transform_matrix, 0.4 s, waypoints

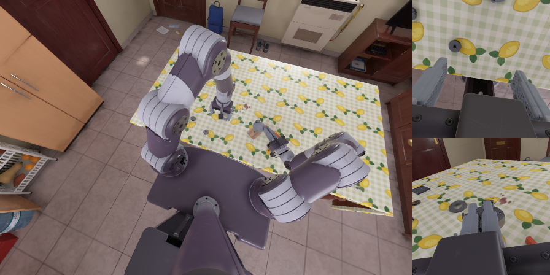R 439 -197 148, 69 73 -4, 73 -68 3, 8. L 405 84 206, 0 0 -100, 0 -100 0, 94. Base. Camera -4 18 880, 35 13 -93, 35 -94 0
right matrix: 0.005 0.728 0.685 0.439 0.054 -0.684 0.727 -0.197 0.999 0.033 -0.043 0.148; gripper: 0.008
left matrix: 1.000 0.002 0.004 0.405 0.002 -1.000 -0.001 0.084 0.004 0.001 -1.000 0.206; gripper: 0.094
base: 0.000 0.000 0.000

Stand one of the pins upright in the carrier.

right matrix: -0.004 0.801 0.599 0.438 -0.025 -0.598 0.801 -0.179 1.000 -0.012 0.022 0.136; gripper: 0.000
left matrix: 1.000 0.002 0.003 0.405 0.002 -1.000 -0.002 0.084 0.003 0.002 -1.000 0.206
